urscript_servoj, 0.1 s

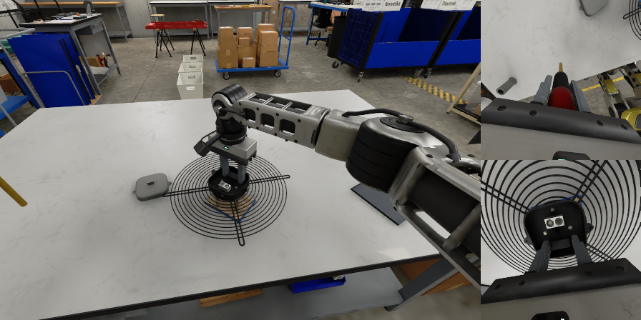R joints 81 -1 -86 52 -100 88 -94, 534 19 852, 0 -1 -100, 55 83 -1, 42. L joints 100 77 -77 95 -85 113 -6, 392 438 1044, 1 0 -100, -44 -90 0, 35. Torso joints 363. Base. Head 0 40. Camera 125 0 1246, 77 0 -64, 0 -100 0
servoj([1.4211, -0.0210, -1.5010, 0.9026, -1.7407, 1.5332, -1.6353]) # right
rq_move(158) # right
servoj([1.7537, 1.3404, -1.3364, 1.6592, -1.4894, 1.9682, -0.1105]) # left
rq_move(175) # left
set_torso([0.363])
set_base([0.000, 0.000, 0.0000])
set_head([0.0004, 0.6973])

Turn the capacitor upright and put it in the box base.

servoj([1.4654, -0.0095, -1.4803, 0.9272, -1.7170, 1.5780, -1.6254]) # right
servoj([1.7451, 1.3082, -1.3261, 1.7171, -1.4614, 1.9630, -0.0375]) # left
rq_move(198) # left
set_base([0.000, 0.000, 0.0003])
set_head([-0.0015, 0.6973])
